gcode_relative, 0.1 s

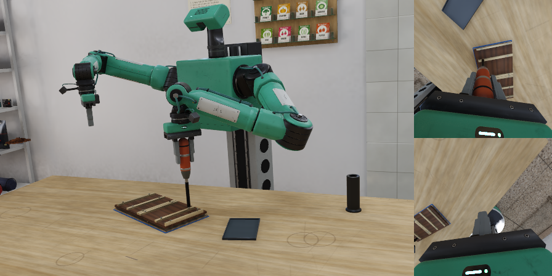R 520 -290 272, -1 0 -100, -41 -91 1, 0. L 528 280 193, 0 0 -100, 90 -43 0, 34. Base. Camera 1435 1323 528, -68 -70 -19, -70 71 -8

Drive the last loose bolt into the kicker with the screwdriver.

T2 G91 G1 X1.8 Y9.4 Z10.9 A0.0 B0.0 C0.0 S0.2
